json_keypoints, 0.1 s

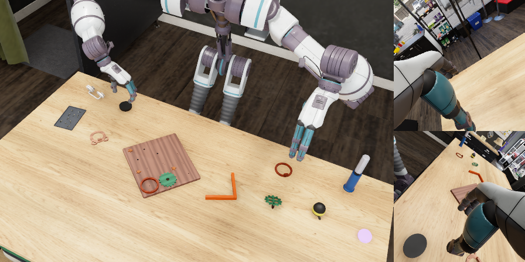R 412 -300 926, 1 1 -100, 12 99 1, 82, tips 22 6 153, 30 109 155, 6 109 154. L 660 531 1283, 0 0 -100, -100 0 0, 119, tips 21 13 152, 30 -130 154, 6 -130 154. Base. Camera 1550 543 2149, -64 -26 -72, -43 90 5
{"right": {"points": [410.8, -301.4, 1045.7, 405.8, -350.5, 925.0, 417.7, -249.1, 926.5], "thumb": [21.7, 6.5, 153.2], "index": [29.8, 109.1, 154.7], "middle": [5.8, 108.9, 154.2]}, "left": {"points": [660.1, 531.4, 1402.7, 590.4, 531.1, 1282.8, 729.4, 531.1, 1282.7], "thumb": [21.4, 13.5, 151.9], "index": [29.9, -129.6, 153.6], "middle": [5.8, -130.1, 154.5]}, "base": [0.0, 0.0, 0.000]}

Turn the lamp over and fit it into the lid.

{"right": {"points": [381.0, -322.3, 1003.7, 382.0, -372.0, 883.3, 379.7, -270.3, 884.2], "thumb": [21.8, 6.4, 153.2], "index": [29.8, 109.5, 154.8], "middle": [5.8, 109.1, 154.2]}, "left": {"points": [660.0, 531.6, 1402.7, 590.4, 531.3, 1282.8, 729.4, 531.4, 1282.6]}, "base": [0.1, -0.1, 0.000]}
